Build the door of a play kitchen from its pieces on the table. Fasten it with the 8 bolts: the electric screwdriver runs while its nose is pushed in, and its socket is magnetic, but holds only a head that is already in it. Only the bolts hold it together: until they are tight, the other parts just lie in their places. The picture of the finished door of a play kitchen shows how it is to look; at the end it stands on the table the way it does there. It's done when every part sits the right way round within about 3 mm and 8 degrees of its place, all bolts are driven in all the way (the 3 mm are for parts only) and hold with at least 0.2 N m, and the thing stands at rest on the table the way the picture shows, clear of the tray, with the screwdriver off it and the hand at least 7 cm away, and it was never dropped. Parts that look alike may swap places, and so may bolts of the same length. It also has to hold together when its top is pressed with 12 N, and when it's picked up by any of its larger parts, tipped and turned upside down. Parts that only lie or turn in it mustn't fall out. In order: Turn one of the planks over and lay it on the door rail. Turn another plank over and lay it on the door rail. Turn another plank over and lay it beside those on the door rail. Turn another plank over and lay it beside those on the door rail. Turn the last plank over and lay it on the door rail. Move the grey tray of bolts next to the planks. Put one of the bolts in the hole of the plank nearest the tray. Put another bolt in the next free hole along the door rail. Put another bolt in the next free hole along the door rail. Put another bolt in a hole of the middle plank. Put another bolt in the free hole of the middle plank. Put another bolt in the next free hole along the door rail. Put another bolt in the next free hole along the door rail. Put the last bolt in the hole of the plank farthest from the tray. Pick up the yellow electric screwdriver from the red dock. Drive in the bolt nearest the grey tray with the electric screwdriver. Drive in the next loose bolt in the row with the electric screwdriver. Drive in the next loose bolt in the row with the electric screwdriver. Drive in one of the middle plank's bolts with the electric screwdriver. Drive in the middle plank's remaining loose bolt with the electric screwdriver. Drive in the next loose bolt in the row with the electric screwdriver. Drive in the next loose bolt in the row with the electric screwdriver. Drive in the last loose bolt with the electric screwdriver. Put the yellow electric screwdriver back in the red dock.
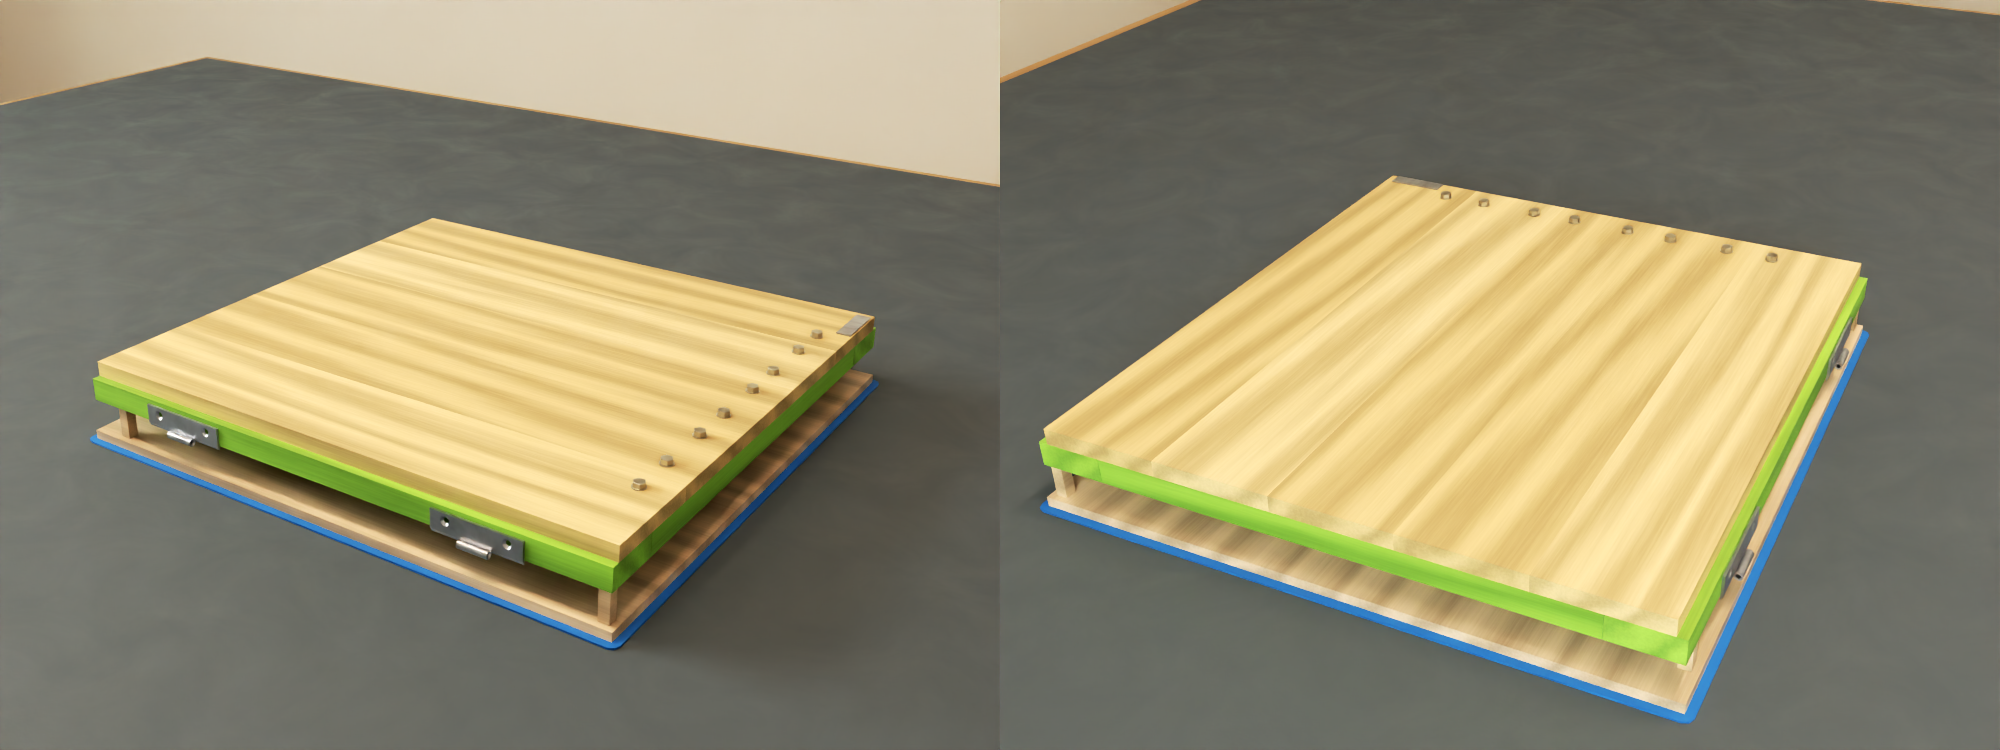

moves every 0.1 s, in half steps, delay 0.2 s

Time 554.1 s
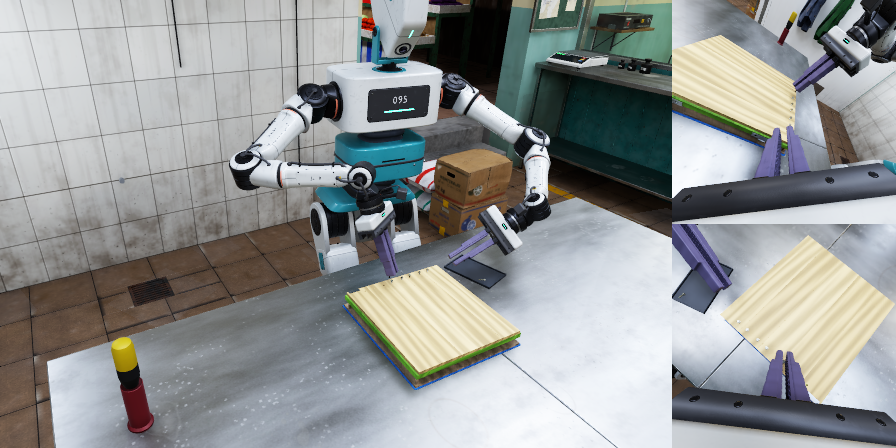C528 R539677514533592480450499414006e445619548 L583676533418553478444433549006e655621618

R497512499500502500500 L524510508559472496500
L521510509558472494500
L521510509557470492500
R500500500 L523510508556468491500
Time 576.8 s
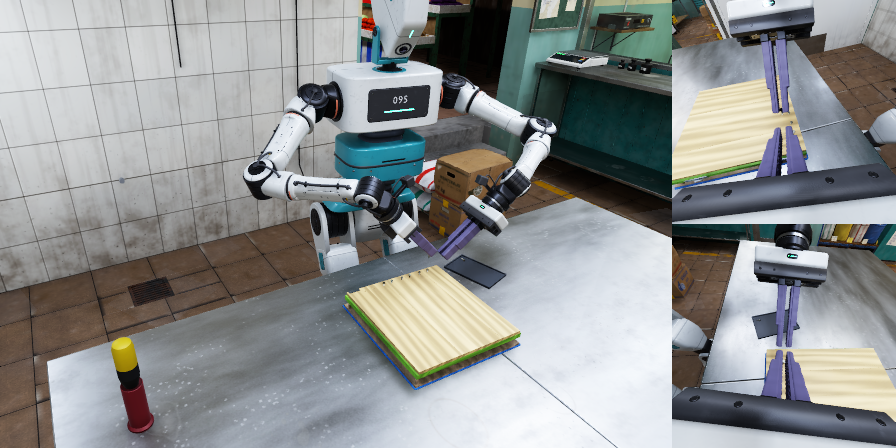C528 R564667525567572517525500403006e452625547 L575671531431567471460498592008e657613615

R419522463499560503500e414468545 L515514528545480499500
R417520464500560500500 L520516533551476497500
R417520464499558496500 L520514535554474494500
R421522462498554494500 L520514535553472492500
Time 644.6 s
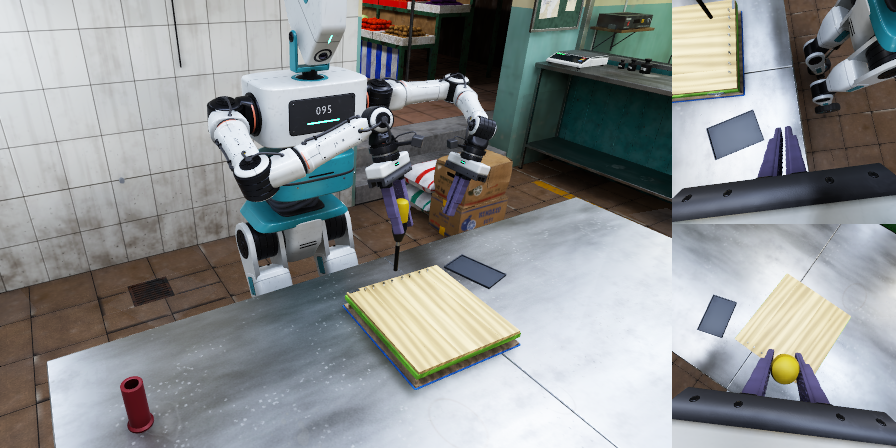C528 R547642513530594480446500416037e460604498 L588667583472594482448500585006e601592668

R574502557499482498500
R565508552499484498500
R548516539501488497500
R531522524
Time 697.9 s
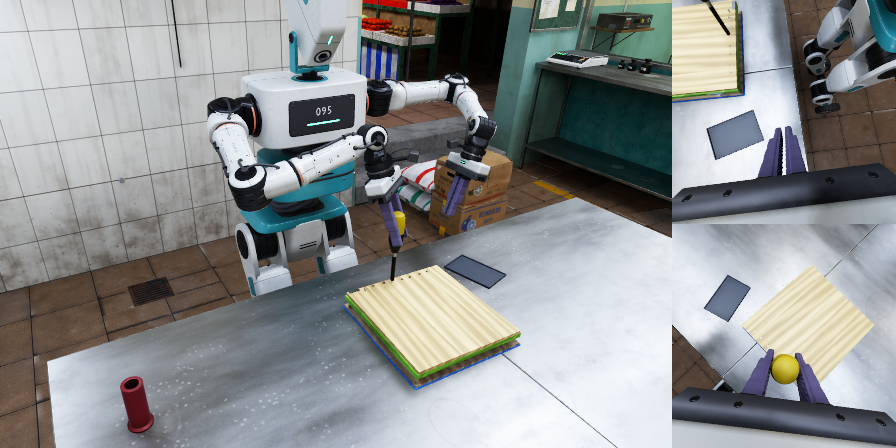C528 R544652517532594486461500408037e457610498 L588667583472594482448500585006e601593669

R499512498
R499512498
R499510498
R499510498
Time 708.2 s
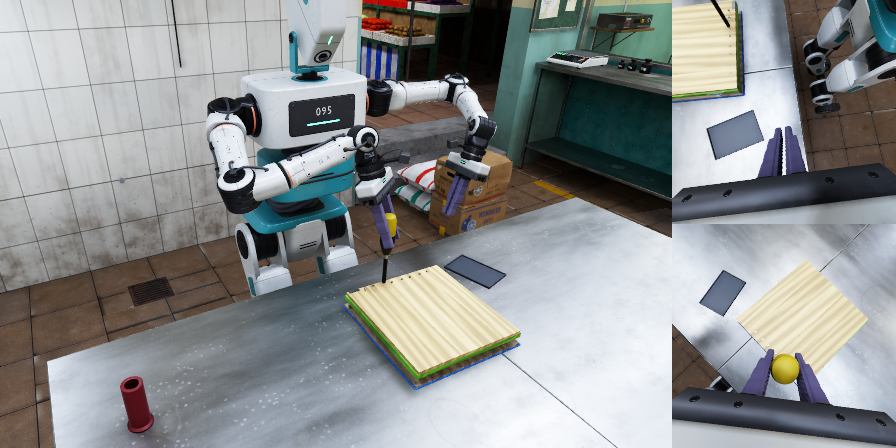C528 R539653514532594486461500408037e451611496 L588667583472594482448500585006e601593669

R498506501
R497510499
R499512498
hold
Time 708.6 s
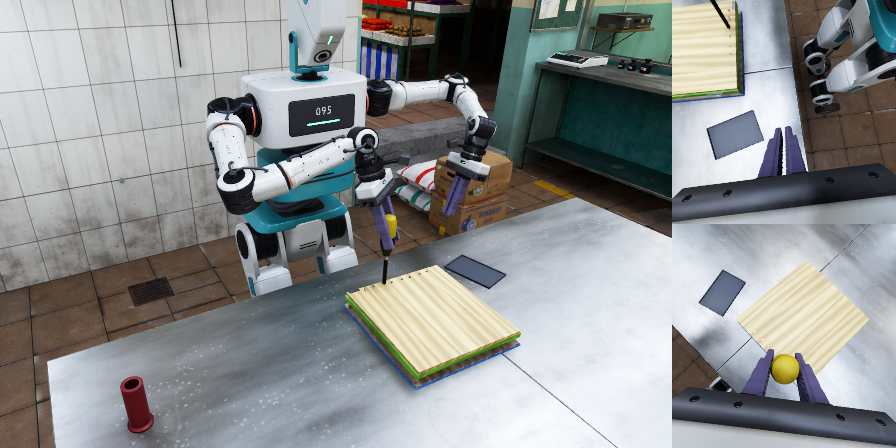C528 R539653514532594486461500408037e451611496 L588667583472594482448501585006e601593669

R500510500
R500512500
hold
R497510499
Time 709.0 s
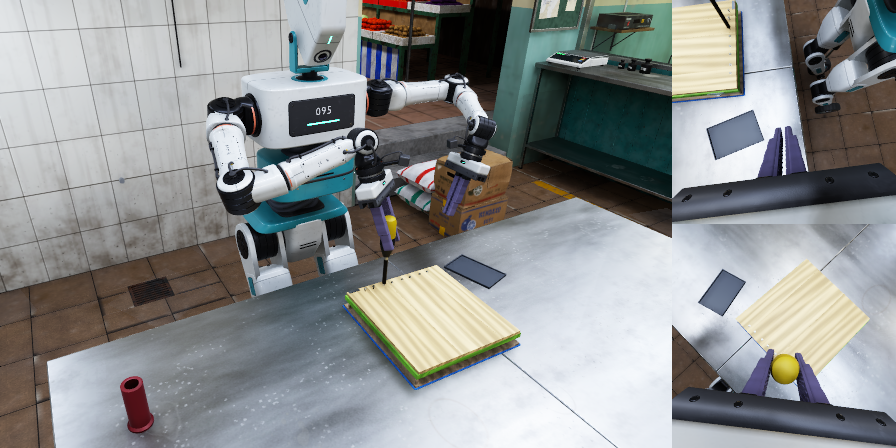C528 R539654513532594486461500408037e451612496 L588667583472594482448501585006e601593669

hold
hold
R500510500
hold
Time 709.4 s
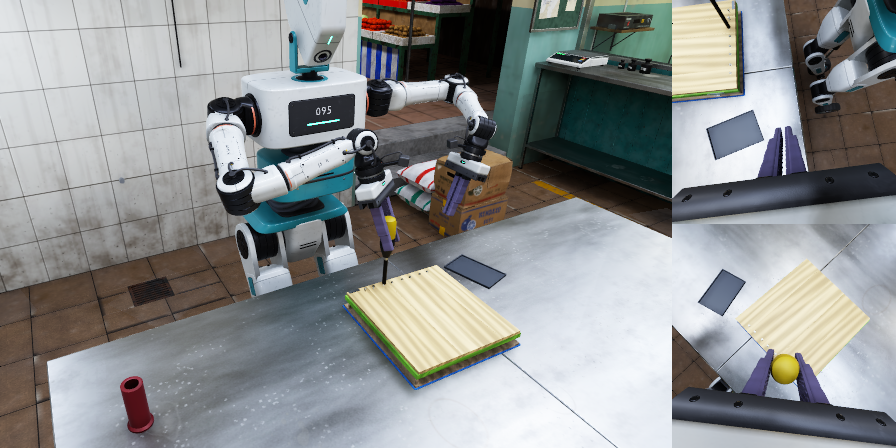C528 R539654513532594486461500408037e450612496 L588667583472594482448500585006e601593669

hold
hold
hold
hold
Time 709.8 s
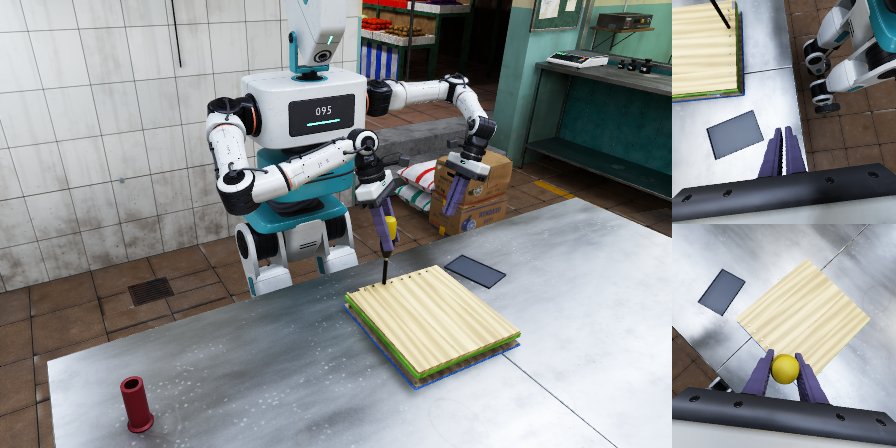C528 R539654514532594486461500408037e451612496 L588667583472594482448500585006e601593669

R499510498
hold
hold
R500510500
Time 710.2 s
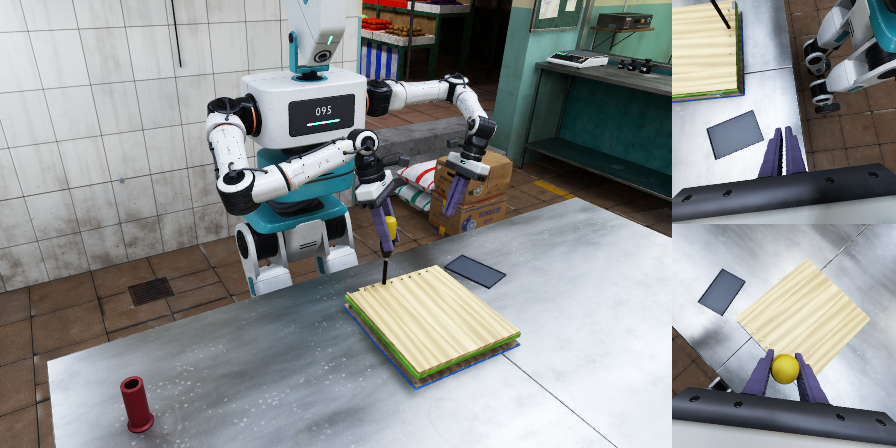C528 R539654513532594486461500408037e451612496 L588667583472594482448501585006e601593669

hold
hold
hold
hold
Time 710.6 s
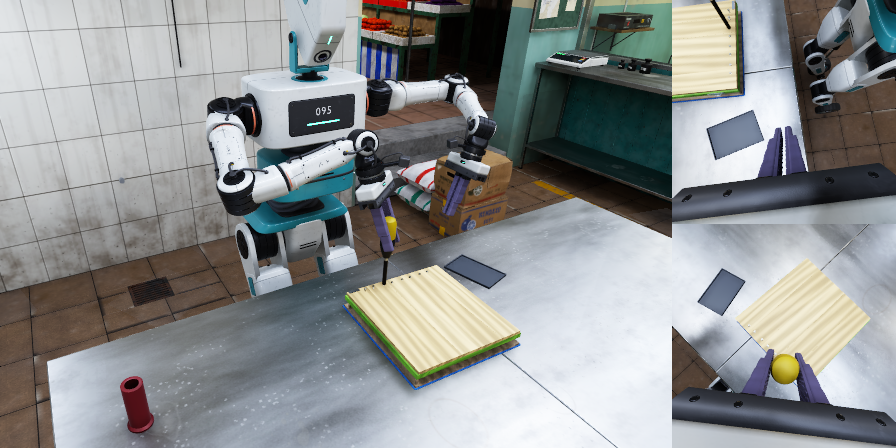C528 R539655513532594486461500408037e451612496 L588667583472594482448501585006e601593669

hold
hold
R500510500
hold
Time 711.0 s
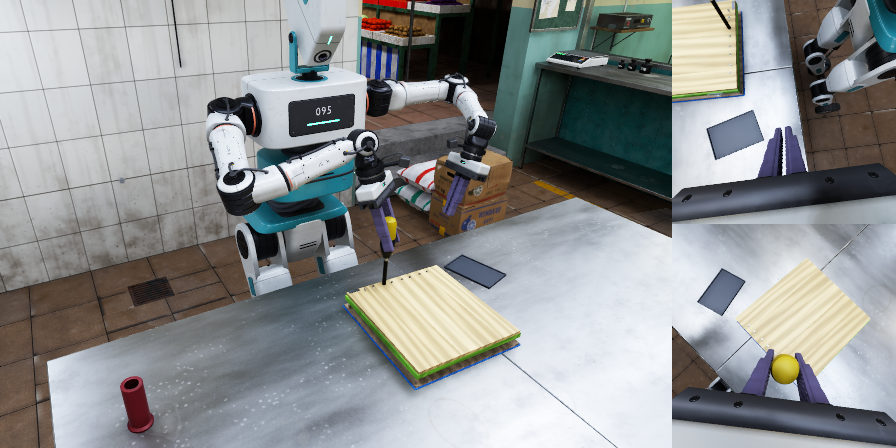C528 R539655513532594486461500408037e451612496 L588667583472594482448500585006e601593669

hold
R498510501
R497510499
R499510498
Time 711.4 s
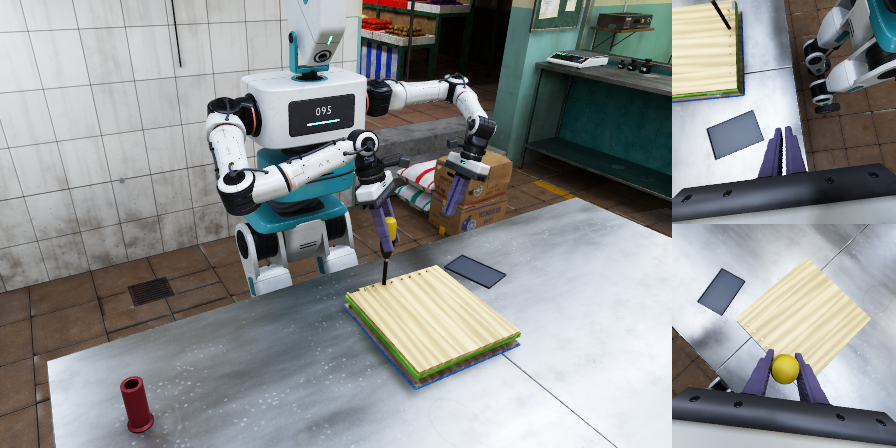C528 R539655514532594486461500408037e451612496 L588667583472594482448500585006e601593669

R499510498
hold
hold
hold
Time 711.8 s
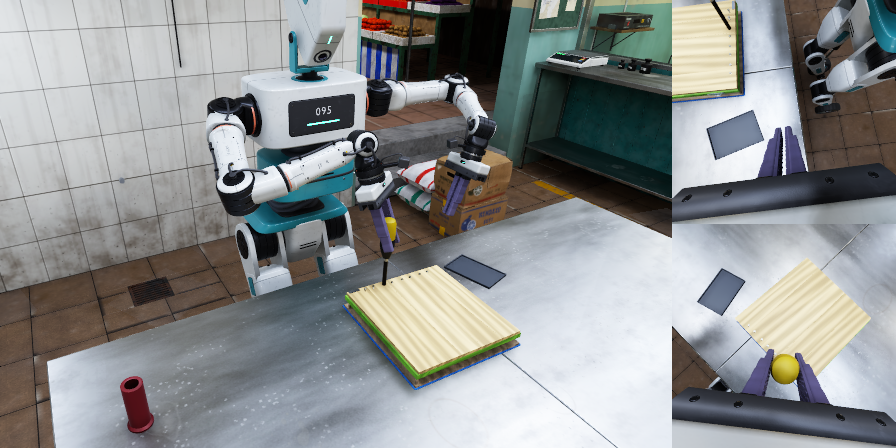C528 R539655513532594486461500408037e450612496 L588667583472594482448500585006e601593669

hold
hold
hold
hold
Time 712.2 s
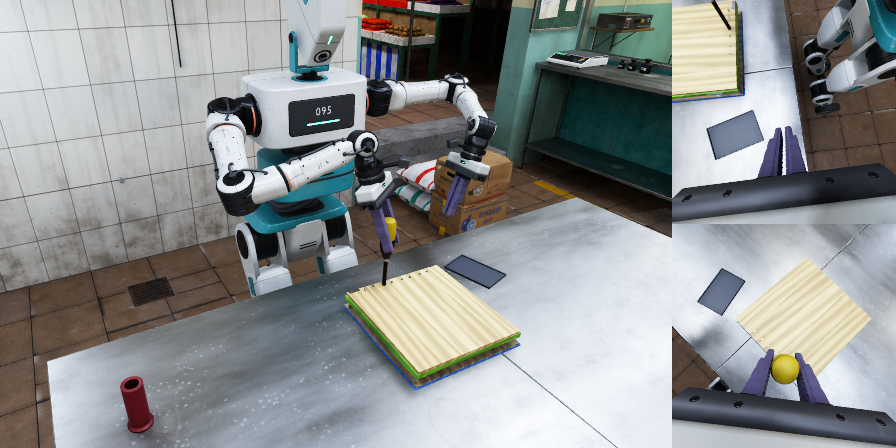C528 R539655513532594486461500408037e450612496 L588667583472594482448500585006e601593669

hold
hold
hold
hold
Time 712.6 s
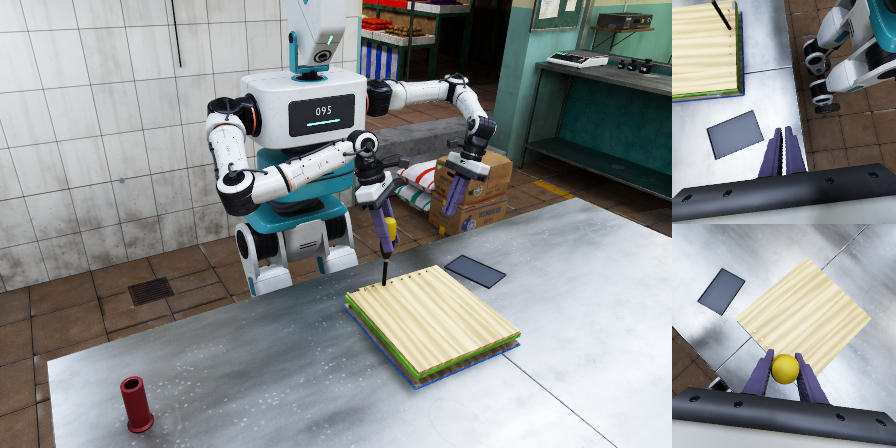C528 R539655514532594487462500408037e450612496 L588667583472594482448500585006e601593669

hold
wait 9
R499504498
R499496498e501490497
R497484499
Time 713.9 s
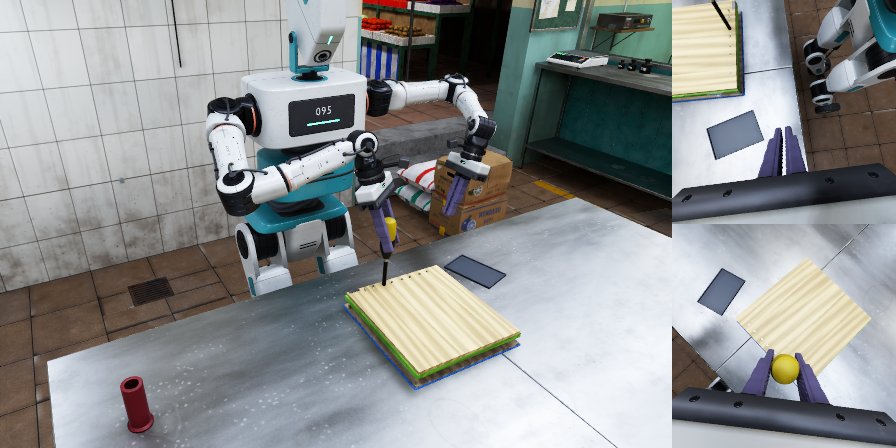C528 R539655513532594486461500408037e450612496 L588667583472594482448500585006e601593669

R497476499
R495464498
R489470494
R475484486
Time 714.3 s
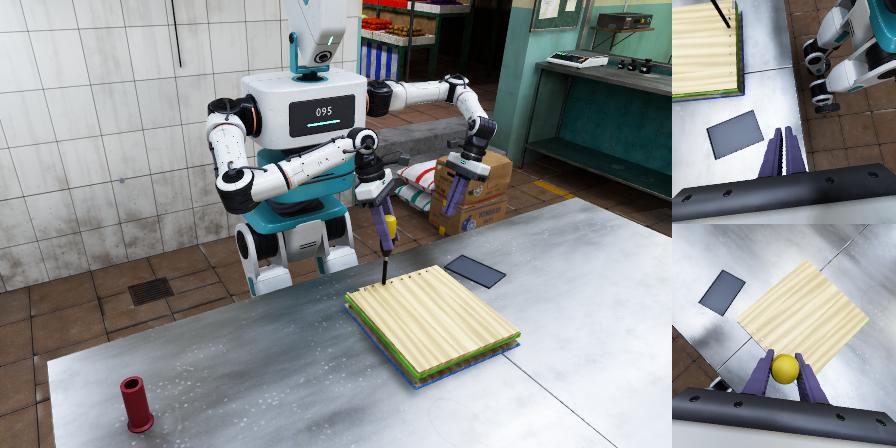C528 R538651513532594486461500408037e451609496 L588667583472594482448500585006e601593669

R469494482
R473498485
R482498492
R492500497
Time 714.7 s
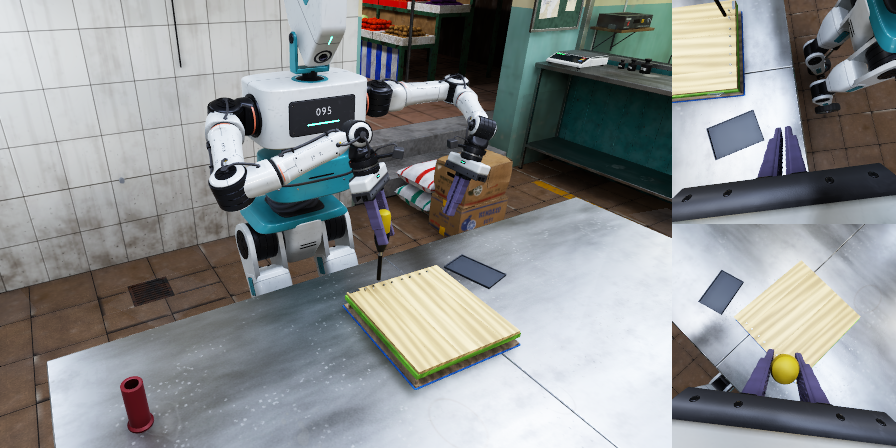C528 R533648510532594486461500408037e445609494 L588667583472594482448500585006e601593669

hold
R500498500
hold
hold
hold
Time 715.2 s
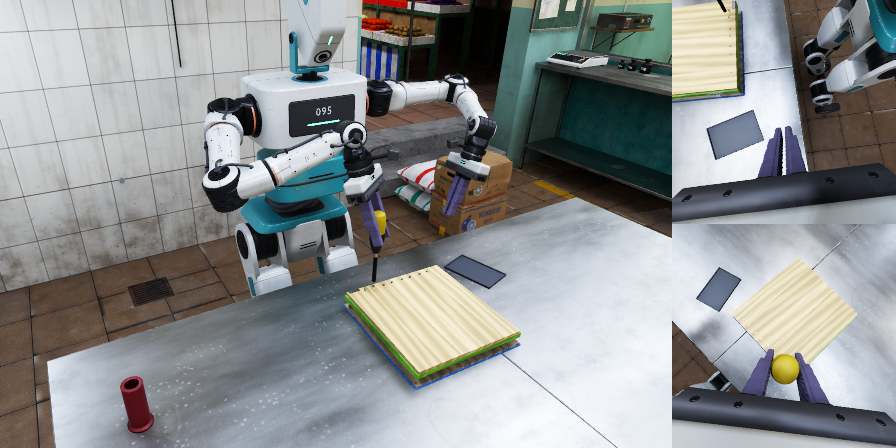C528 R532649509532594486461500408037e444609494 L588667583472594482448500585006e601593669

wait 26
R498504501
R498512501
R498514501
R498512501
R500508500
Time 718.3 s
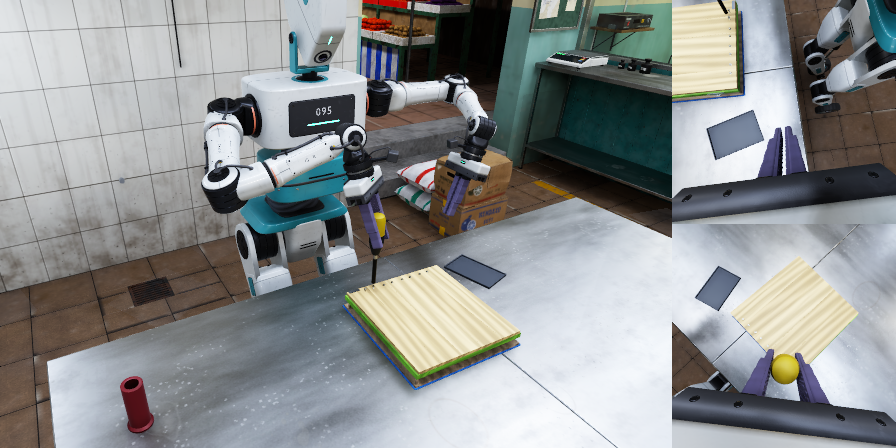C528 R532651509532594486461500408037e443610494 L588667583472594482448500585006e601593669

R500506500
R500506500
R498508501
R498512501
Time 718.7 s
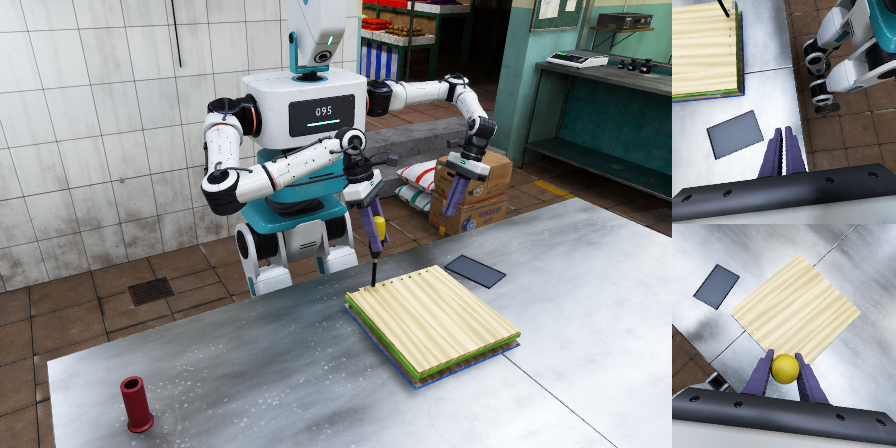C528 R532652509532594486461500408037e443611494 L588667583472594482448500585006e601593669

R500514500
R500514500
hold
R498514501
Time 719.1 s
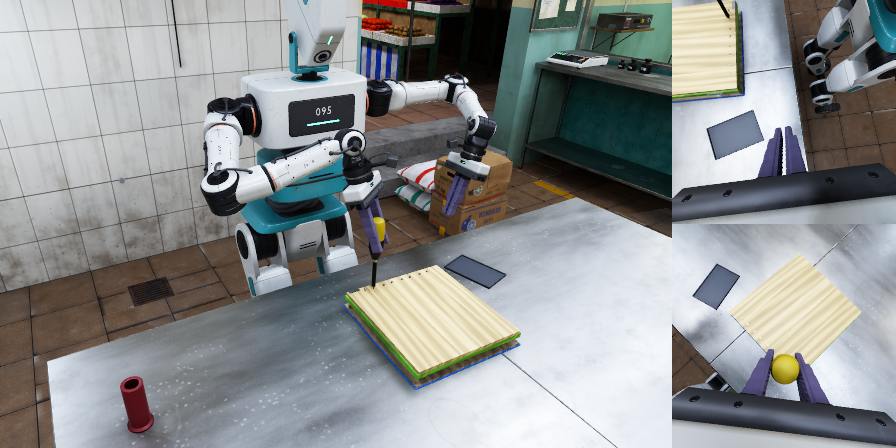C528 R532653510532594486461500408037e443612494 L588667583472594482448501585006e601593669

hold
hold
R500512500
hold
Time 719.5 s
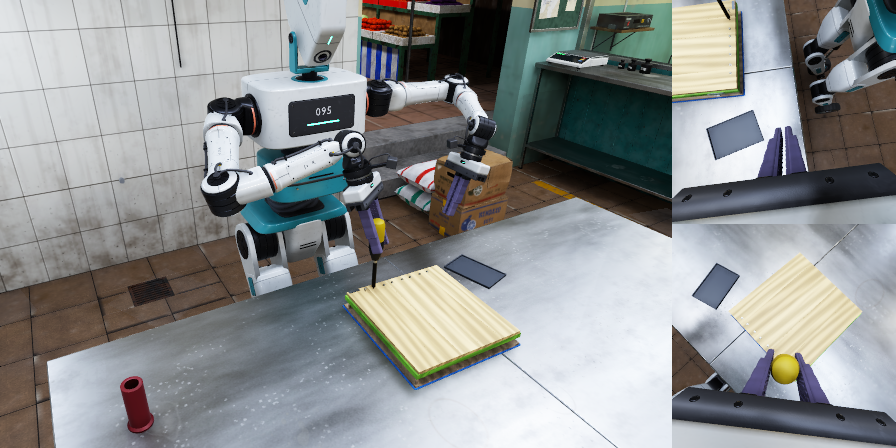C528 R532654510532594486461500408037e443612494 L588667583472594482448500585006e601593669

hold
hold
hold
hold
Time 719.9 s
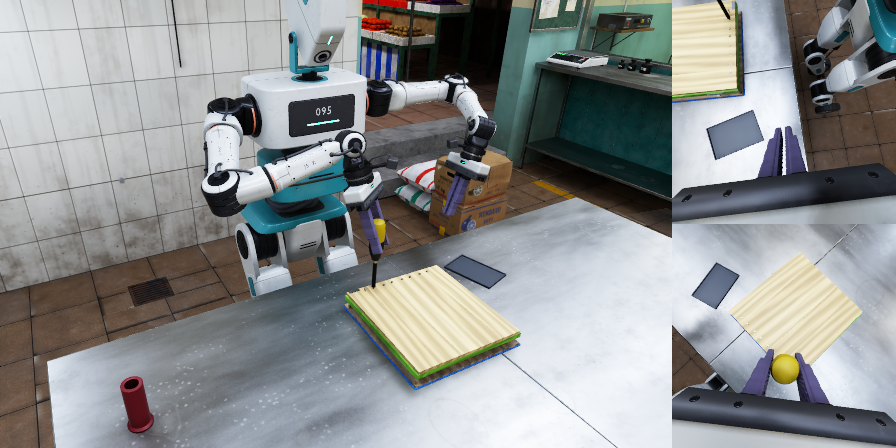C528 R532654510532594486461500408037e443612495 L588667583472594482448500585006e601593669

R498510501
hold
hold
hold
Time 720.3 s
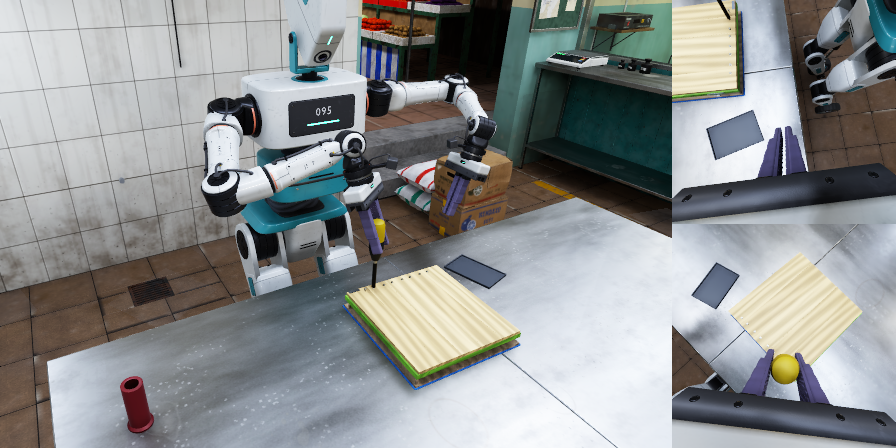C528 R532654510532594486461500408037e443612495 L588667583472594482448500585006e601593669

R498512501
hold
hold
hold
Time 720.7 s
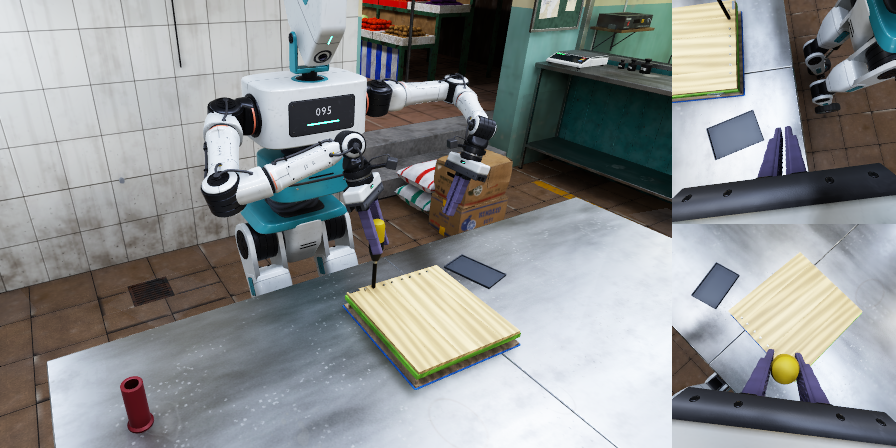C528 R532655510532594486461500408037e443612495 L588667583472594482448501585006e601593669

hold
hold
R499510498
hold
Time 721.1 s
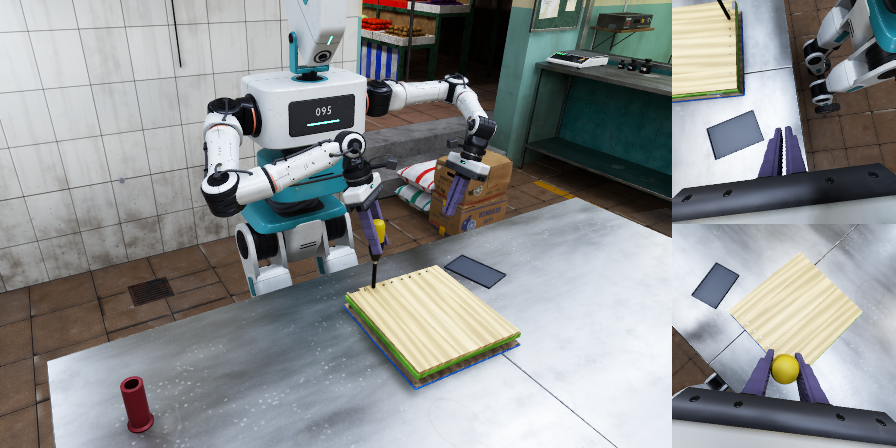C528 R532655510532594486461500408037e443612495 L588667583472594482448500585006e601593669

hold
hold
hold
hold
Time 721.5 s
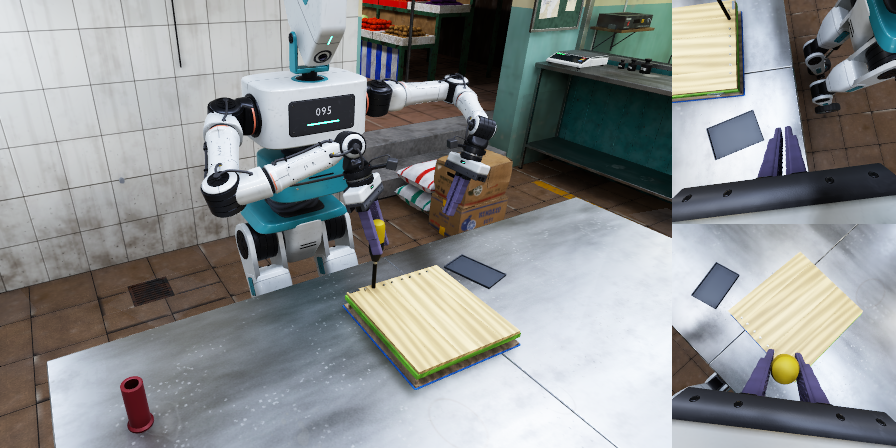C528 R532655510532594486461500408037e443612495 L588667583472594482448500585006e601593669

R499512498
hold
hold
R498510501
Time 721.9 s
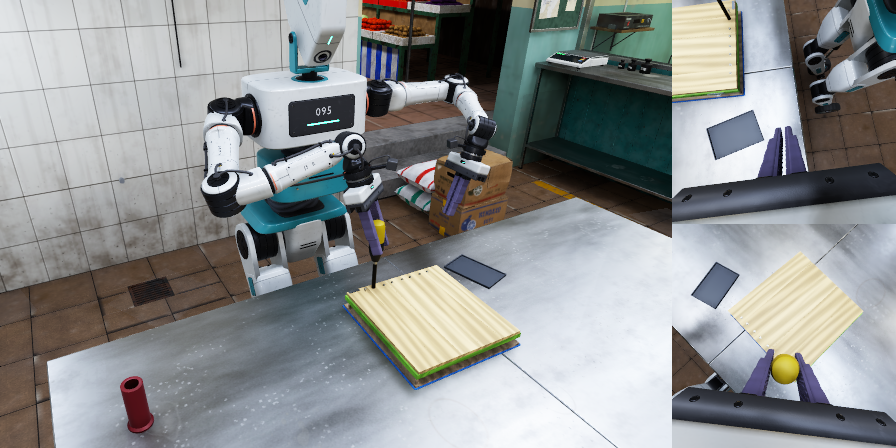C528 R532655510532594486461500408037e443612495 L588667583472594482448501585006e601593669

hold
R498512501
hold
hold
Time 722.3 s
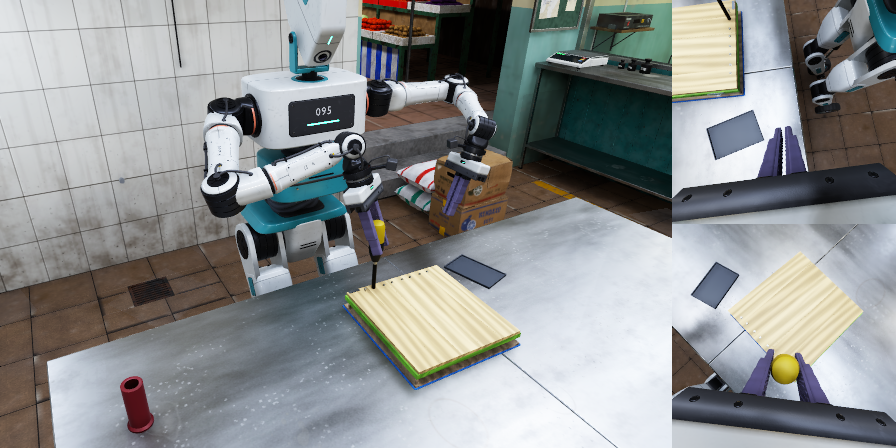C528 R532655510532594486461500408037e443613495 L588667583472594482448501585006e601593669

hold
hold
hold
hold
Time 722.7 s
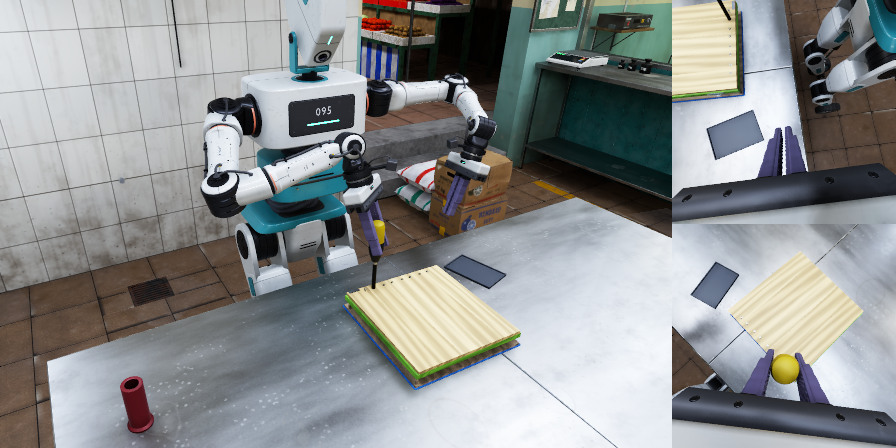C528 R532655510532594486461500408037e443613495 L588667583472594482448500585006e601593669

hold
hold
hold
hold
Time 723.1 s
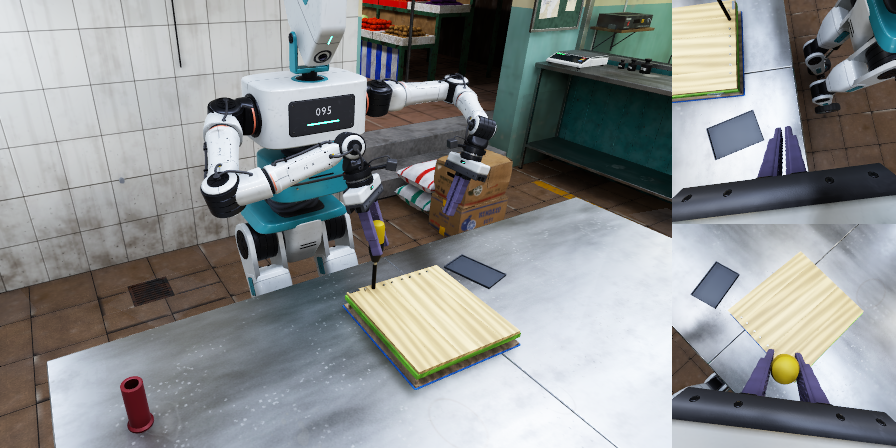C528 R532655510533594486462500408037e442613495 L588667583472594482448500585006e601593669

hold
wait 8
R499506498
R500498500
R500488500
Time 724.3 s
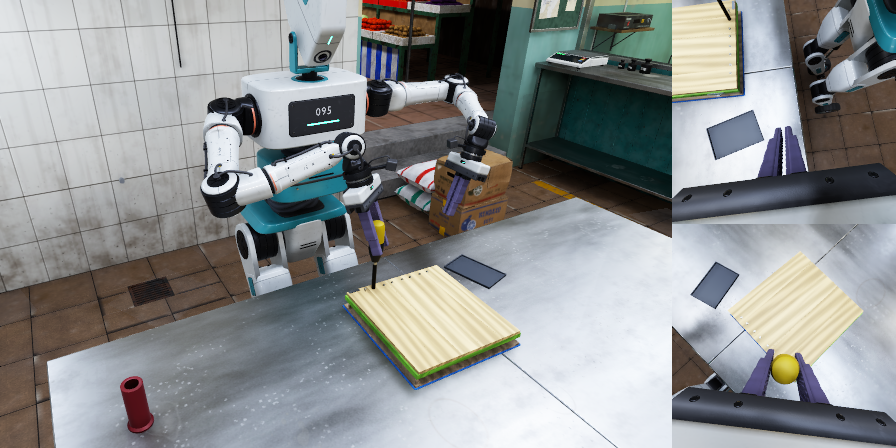C528 R532655510532594486461500408037e443613495 L588667583472594482448500585006e601593669

R498478501
R492466497
R484464493498500501500
R479478489
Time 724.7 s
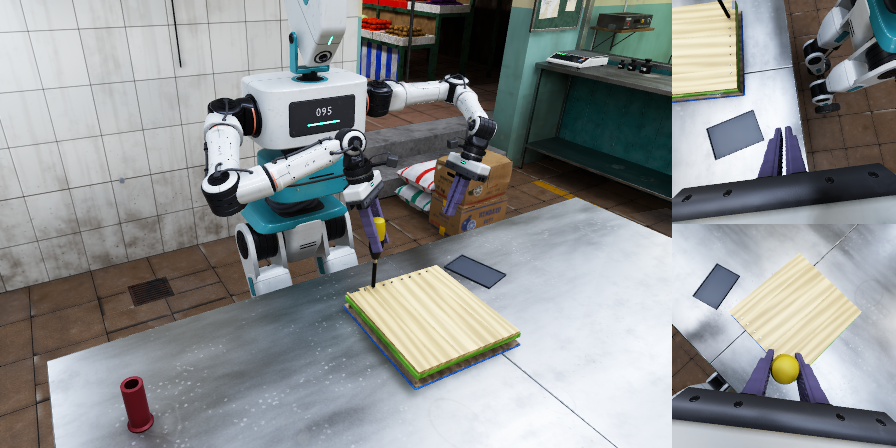C528 R531652510532594486461500408037e443611494 L588667583472594482448500585006e601593669

R475492486
R481500490
R491500495
hold
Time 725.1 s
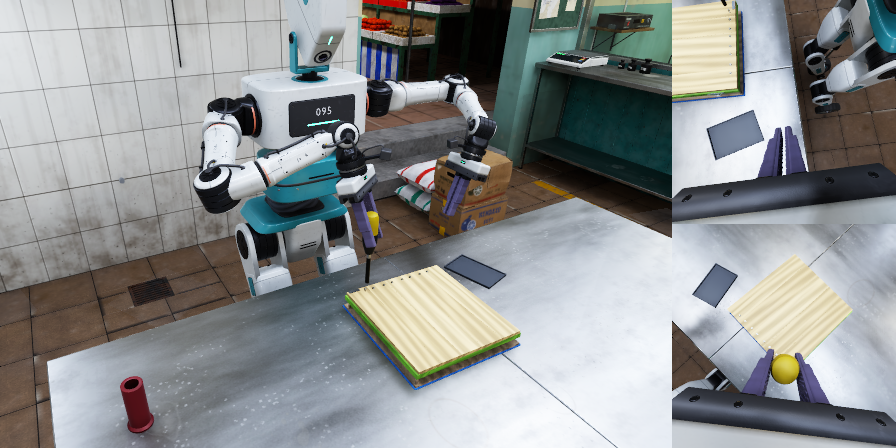C528 R527648507532594485461499408037e440609493 L588667583472594482448500585006e601593669

hold
hold
hold
hold
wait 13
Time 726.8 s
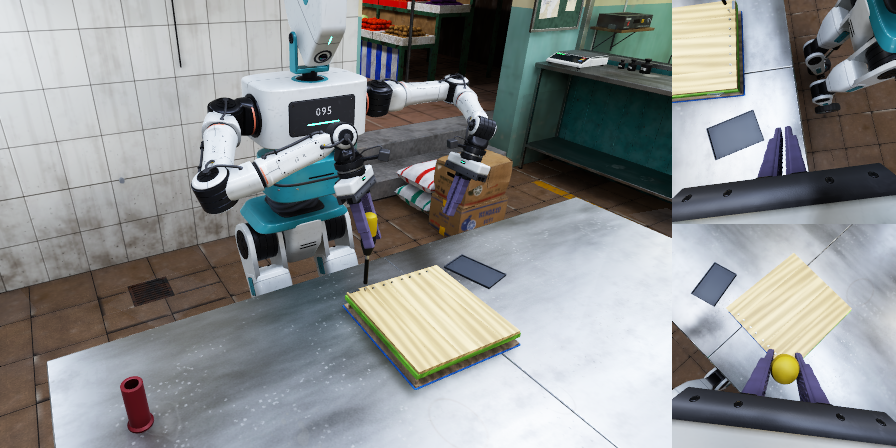C528 R526649507532594486461499408037e438609493 L588667583472594482448500585006e601593669

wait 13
R498504501
R497512499
R497514499
R498512501
R498508501
R500506500
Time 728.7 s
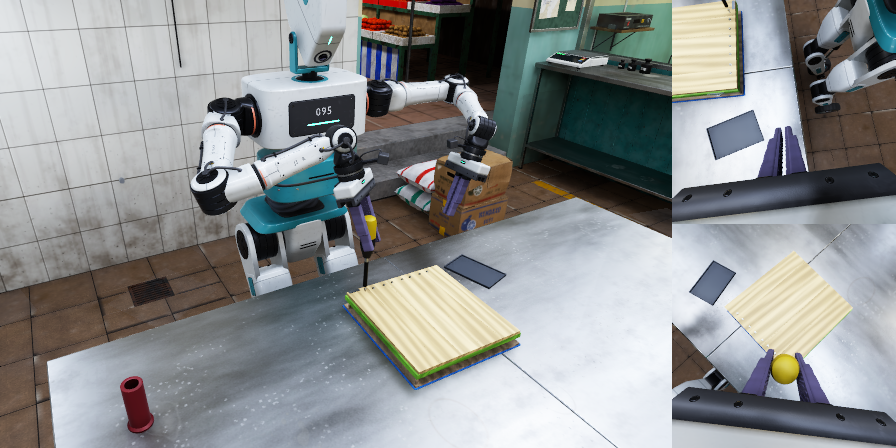C528 R526651507532594486461499408037e437611494 L588667583472594482448500585006e601593669

R501506502
R501506504
R501510502e500498500
R501512502
